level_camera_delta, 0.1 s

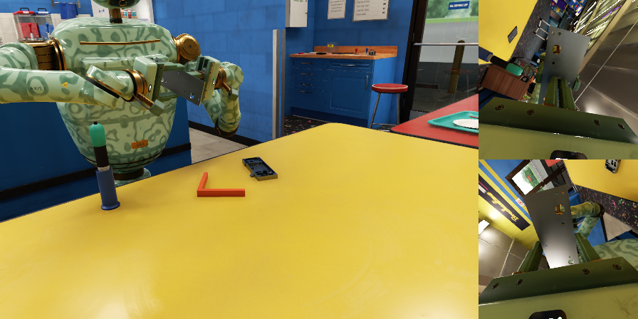R -162 100 849, 55 6 83, -31 94 14, 62. L -151 101 866, -55 -5 -83, 30 -94 -14, 6. Base. Camera 411, -1 35 94, 100 3 0

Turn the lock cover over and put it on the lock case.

R500501500500500500515 L500500500500500500501
